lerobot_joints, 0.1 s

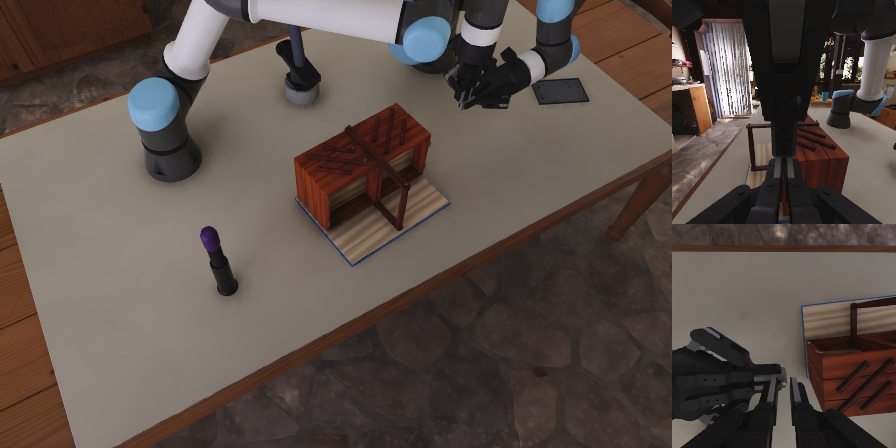R joints 48 30 62 93 90 48, 437 195 270, 0 -1 -100, 0 -100 1, 13. L joints -27 2 125 53 27 15, 437 218 230, 0 -99 -13, -100 0 1, 3. Camera 1093 -509 1119, -48 27 -83, 49 87 0
{"right_j1.pos": 47.8, "right_j2.pos": 30.4, "right_j3.pos": 62.4, "right_j4.pos": 93.1, "right_j5.pos": 89.8, "right_j6.pos": 47.7, "right_grip.pos": 15, "left_j1.pos": -26.5, "left_j2.pos": 1.5, "left_j3.pos": 124.8, "left_j4.pos": 53.0, "left_j5.pos": 27.1, "left_j6.pos": 14.9, "left_grip.pos": 3}

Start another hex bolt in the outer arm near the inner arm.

{"right_j1.pos": 47.8, "right_j2.pos": 30.2, "right_j3.pos": 63.1, "right_j4.pos": 93.7, "right_j5.pos": 89.8, "right_j6.pos": 47.7, "right_grip.pos": 15, "left_j1.pos": -26.5, "left_j2.pos": 1.5, "left_j3.pos": 124.8, "left_j4.pos": 53.0, "left_j5.pos": 27.1, "left_j6.pos": 14.9, "left_grip.pos": 4}
